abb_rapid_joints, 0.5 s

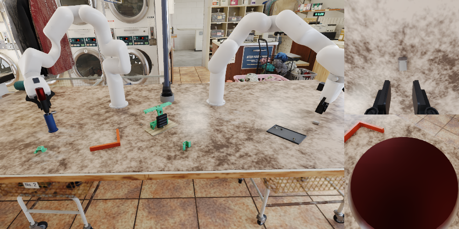R joints -18 9 -47 130 55 74 41, 369 -613 151, 56 48 -67, 66 -75 1, 29. L joints -68 33 17 94 -13 62 -9, 381 795 95, -11 -7 -99, 61 -80 0, 31. Camera 1271 55 525, -89 -2 -45, 0 100 -3
T_ROB_R: MoveAbsJ [-18.5,9.2,-47.3,130.0,55.0,73.8,41.1], vmax, fine, tool0;
T_ROB_R: g_MoveTo 29.3;
T_ROB_L: MoveAbsJ [-68.2,32.8,16.8,94.4,-12.8,61.8,-9.3], vmax, fine, tool0;
T_ROB_L: g_MoveTo 31.0;

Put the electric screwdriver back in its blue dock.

T_ROB_R: MoveAbsJ [-19.4,12.0,-46.8,129.8,57.0,74.0,38.5], vmax, fine, tool0;
T_ROB_R: g_MoveTo 0.0;
